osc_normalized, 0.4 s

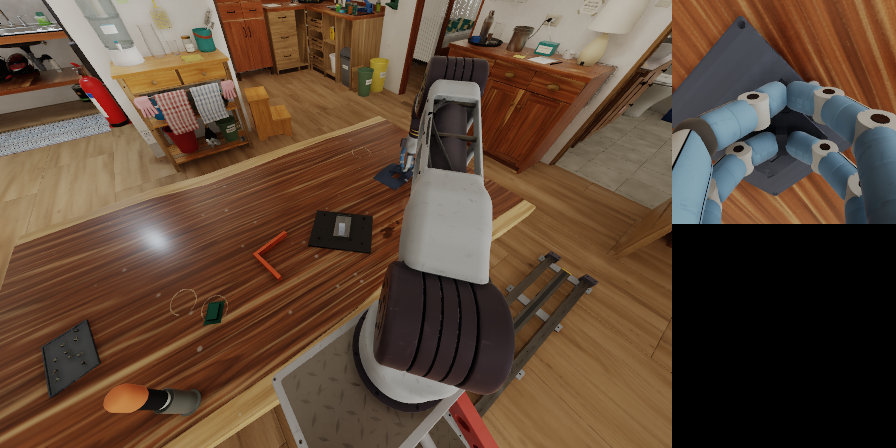R 761 -563 822, 0 0 -100, -87 50 0, 0, tips 18 -4 146, 18 8 146, -18 8 146, -18 -12 146. Base. Head -34 50. Camera 261 147 1408, 53 -36 -77, -56 -83 0

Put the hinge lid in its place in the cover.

[-0.002, -0.003, -0.022, 0.000, 0.000, 0.000, 1.00, 0.000, 0.000, 0.000, 0.000, 0.000, 0.000, 0.000, 0.000, 0.000, 0.000, 0.000, 0.000, 0.000, 0.000, 0.000, 0.000, 0.000]
